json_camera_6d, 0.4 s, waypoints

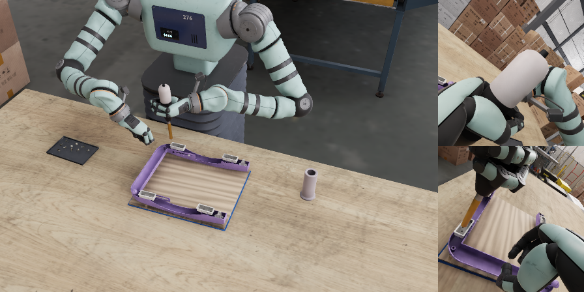R -235 -13 1595, 8 62 78, 83 40 -40, 3, tips 15 29 91, 15 51 91, 6 37 62. L -206 -134 1573, -94 -24 25, 35 -70 63, 0, tips 13 -32 102, 17 -37 103, 3 -36 101. Base. Camera 1132, 1 -77 -64
{"right": {"position": [-0.235, -0.013, 1.595], "rotation": [0.559, -0.680, 0.475, 0.825, 0.397, -0.402], "gripper": 0.003, "thumb": [0.015, 0.029, 0.091], "index": [0.015, 0.051, 0.091], "middle": [0.006, 0.037, 0.062]}, "left": {"position": [-0.206, -0.134, 1.573], "rotation": [-0.027, -0.676, -0.737, 0.349, -0.697, 0.627], "gripper": 0.000, "thumb": [0.013, -0.032, 0.102], "index": [0.017, -0.037, 0.103], "middle": [0.003, -0.036, 0.101]}, "base": [0.000, 0.000, 0.000]}

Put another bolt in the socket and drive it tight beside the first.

{"right": {"position": [-0.190, 0.000, 1.577], "rotation": [0.581, -0.691, 0.431, 0.806, 0.416, -0.420], "gripper": 0.002, "thumb": [0.015, 0.029, 0.091], "index": [0.015, 0.051, 0.092], "middle": [0.006, 0.037, 0.062]}, "left": {"position": [-0.188, -0.130, 1.591], "rotation": [0.003, -0.739, -0.674, 0.367, -0.626, 0.688], "gripper": 0.000, "thumb": [0.020, -0.048, 0.096], "index": [0.014, -0.015, 0.088], "middle": [0.004, -0.035, 0.101]}, "base": [0.000, 0.000, 0.000]}
